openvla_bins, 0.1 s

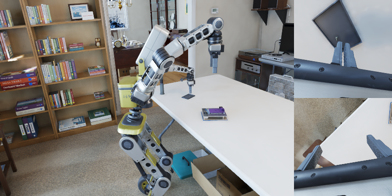R 334 -154 1139, 7 92 37, 16 -38 91, 110. L 415 -58 2163, 9 93 36, 3 -36 93, 6. Base. Camera 1580, -8 -93 -37

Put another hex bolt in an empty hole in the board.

128 128 128 128 128 128 255 129 127 119 124 147 134 8 128 128 128
